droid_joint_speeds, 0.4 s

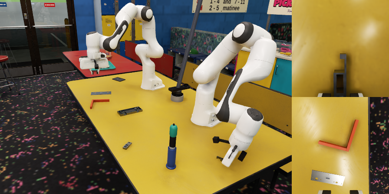R joints 35 4 -23 128 3 48 -72, 580 -239 240, 0 1 -100, 99 -12 0, 24. L joints -115 33 40 141 -28 27 -117, 237 748 17, 10 -22 -97, -91 -41 0, 24. Camera 1015 1326 711, -45 -81 -39, -88 48 1

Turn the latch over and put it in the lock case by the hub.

[0.00, 0.00, 0.00, 0.00, 0.00, 0.00, 0.00, 0.71, 0.00, 0.00, 0.00, 0.00, 0.00, 0.00, 0.00, 1.00]
